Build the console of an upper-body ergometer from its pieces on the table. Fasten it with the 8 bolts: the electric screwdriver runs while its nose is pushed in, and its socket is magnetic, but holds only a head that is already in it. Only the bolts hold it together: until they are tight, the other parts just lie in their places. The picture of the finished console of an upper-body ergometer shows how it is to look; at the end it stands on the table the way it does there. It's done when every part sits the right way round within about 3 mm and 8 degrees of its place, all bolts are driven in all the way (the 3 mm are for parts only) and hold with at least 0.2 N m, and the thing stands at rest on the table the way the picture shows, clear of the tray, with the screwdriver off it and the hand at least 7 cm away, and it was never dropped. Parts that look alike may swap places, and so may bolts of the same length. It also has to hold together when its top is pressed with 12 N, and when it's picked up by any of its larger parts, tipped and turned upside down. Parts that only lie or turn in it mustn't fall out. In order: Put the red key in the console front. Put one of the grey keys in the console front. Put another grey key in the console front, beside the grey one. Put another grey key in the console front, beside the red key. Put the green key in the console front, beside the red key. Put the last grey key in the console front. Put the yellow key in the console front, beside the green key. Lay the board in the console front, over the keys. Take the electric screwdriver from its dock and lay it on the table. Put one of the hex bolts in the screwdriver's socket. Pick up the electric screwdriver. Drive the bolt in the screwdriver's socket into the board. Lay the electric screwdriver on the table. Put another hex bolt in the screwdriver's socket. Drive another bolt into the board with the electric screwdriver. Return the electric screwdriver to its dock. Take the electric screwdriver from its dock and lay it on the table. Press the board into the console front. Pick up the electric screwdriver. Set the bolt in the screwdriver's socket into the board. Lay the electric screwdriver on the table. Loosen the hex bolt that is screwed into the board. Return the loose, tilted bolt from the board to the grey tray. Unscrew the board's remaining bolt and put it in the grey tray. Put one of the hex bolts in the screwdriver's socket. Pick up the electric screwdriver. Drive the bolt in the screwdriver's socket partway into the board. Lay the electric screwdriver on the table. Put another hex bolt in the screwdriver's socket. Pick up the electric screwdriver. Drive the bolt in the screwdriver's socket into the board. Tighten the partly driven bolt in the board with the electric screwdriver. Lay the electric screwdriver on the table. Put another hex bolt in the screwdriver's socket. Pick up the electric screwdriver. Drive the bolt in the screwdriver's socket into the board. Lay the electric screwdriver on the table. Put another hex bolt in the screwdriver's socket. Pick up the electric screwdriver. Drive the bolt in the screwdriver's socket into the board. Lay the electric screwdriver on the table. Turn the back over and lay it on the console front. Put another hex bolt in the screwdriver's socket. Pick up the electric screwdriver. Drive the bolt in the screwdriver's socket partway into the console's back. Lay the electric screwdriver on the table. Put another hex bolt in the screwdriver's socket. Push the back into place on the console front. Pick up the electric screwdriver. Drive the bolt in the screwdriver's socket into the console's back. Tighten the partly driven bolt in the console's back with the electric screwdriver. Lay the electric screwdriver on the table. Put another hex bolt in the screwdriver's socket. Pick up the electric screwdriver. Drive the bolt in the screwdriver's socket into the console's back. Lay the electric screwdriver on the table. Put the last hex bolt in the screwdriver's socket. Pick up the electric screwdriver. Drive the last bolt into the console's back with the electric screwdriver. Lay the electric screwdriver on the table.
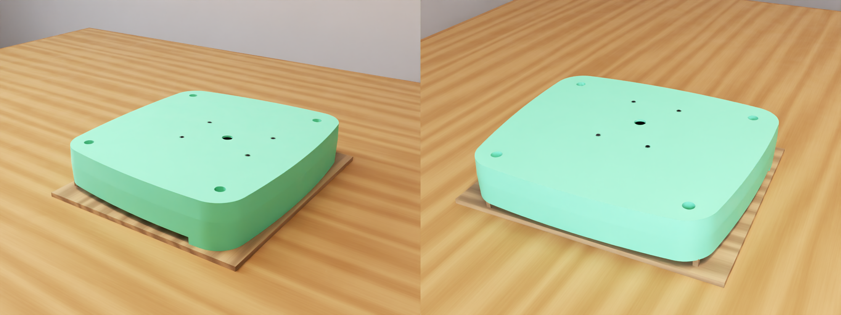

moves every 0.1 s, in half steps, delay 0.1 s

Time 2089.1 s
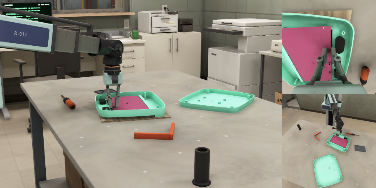C513 R471609652499600499403499477012e454545635

R500468504
R497460510
R494462528
R491476559
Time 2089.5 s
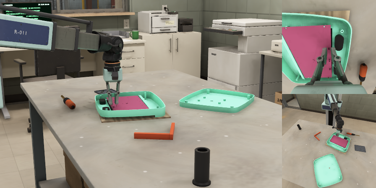C513 R471605652499600499403499477012e454541635

R487488589
R486498606
R484502614
R483502616500502500500
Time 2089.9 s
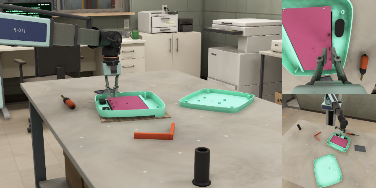C513 R468601665499600499403499477012e453538647

R483504616500502500504
R483504612
R483504599
R487502576
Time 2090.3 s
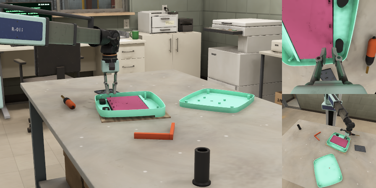C513 R465602685499600498402499478015e451539666

R490500551500500500497
R495500526
hold
hold
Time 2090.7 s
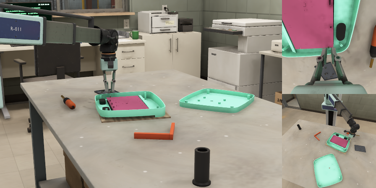C513 R464602696499600498402499478013e450540677

hold
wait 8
R500502500
R500510500
R502518499
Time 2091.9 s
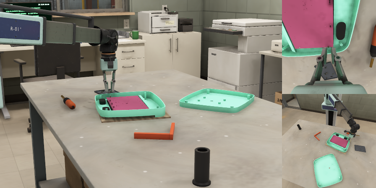C513 R463602696499600498402499478013e450540677

R502524499
R504522499
R502516499
hold
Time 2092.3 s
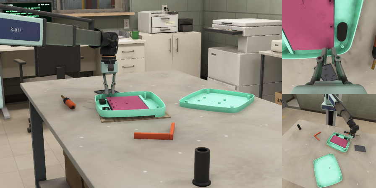C513 R464606696499600498402499478013e450543677

hold
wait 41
R500504500503500501500
R500510500
R502514499
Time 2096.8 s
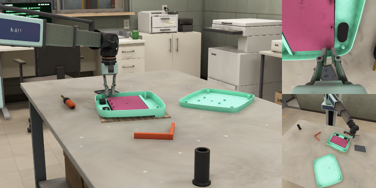C513 R464607696499600498402499478013e450544676

R502512499
R501508502
hold
hold
